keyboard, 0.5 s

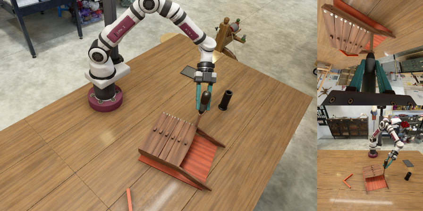R 229 629 609, -1 69 -72, 100 1 -1, 29. Camera 829, 6 72 69, 100 -8 0

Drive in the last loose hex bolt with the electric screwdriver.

> f1 x29
